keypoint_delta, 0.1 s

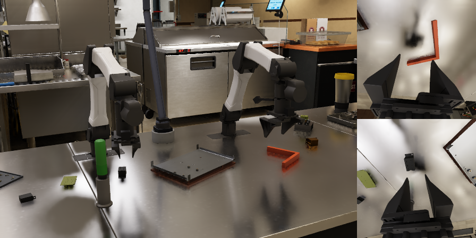R -185 464 1244, -1 100 3, 99 0 16, 40. L 351 443 1396, 2 100 -1, 92 -2 40, 75. Camera 1307, 0 26 96, 100 2 0

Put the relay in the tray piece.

R484520518495501502505501496 L500500500
